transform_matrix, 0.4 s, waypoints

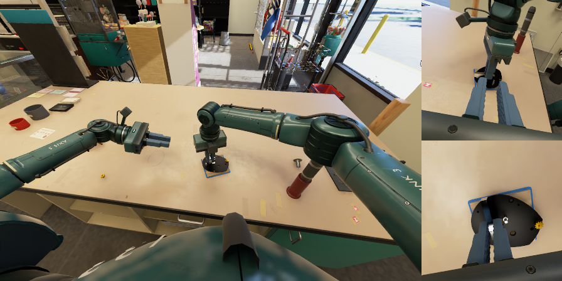R 490 66 41, 0 0 -100, 41 -91 0, 7. L 467 219 135, 16 -95 -27, -99 -17 0, 17. Base. Camera 111 11 504, 72 10 -69, 14 -99 0
right matrix: 0.914 0.406 -0.001 0.490 0.406 -0.914 0.003 0.066 0.000 -0.003 -1.000 0.041; gripper: 0.007
left matrix: 0.050 -0.985 0.162 0.467 -0.263 -0.170 -0.950 0.219 0.964 0.005 -0.267 0.135; gripper: 0.017
base: 0.000 0.000 0.000

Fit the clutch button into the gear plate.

right matrix: 0.914 0.406 0.000 0.489 0.406 -0.914 -0.001 0.068 -0.001 0.001 -1.000 0.034; gripper: 0.000
left matrix: 0.050 -0.985 0.163 0.467 -0.263 -0.170 -0.950 0.219 0.964 0.005 -0.267 0.135
